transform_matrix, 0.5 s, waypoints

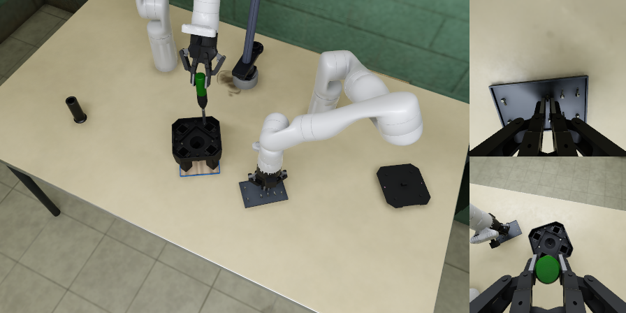R 328 -2 1094, 49 11 -86, 21 -98 0, 31. L 410 265 788, 0 0 -100, -53 85 0, 6. Camera 1017 433 1987, -47 -22 -85, -43 90 1
right matrix: 0.845 0.208 0.492 0.328 0.177 -0.978 0.108 -0.002 0.504 -0.004 -0.864 1.094; gripper: 0.031
left matrix: -0.850 -0.527 -0.002 0.410 -0.527 0.850 -0.002 0.265 0.003 -0.001 -1.000 0.788; gripper: 0.006

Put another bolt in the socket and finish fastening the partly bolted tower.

right matrix: 0.841 0.207 0.499 0.328 0.175 -0.978 0.111 -0.002 0.511 -0.006 -0.859 1.089; gripper: 0.000
left matrix: -0.849 -0.529 -0.004 0.409 -0.529 0.849 -0.003 0.266 0.004 0.000 -1.000 0.787; gripper: 0.008
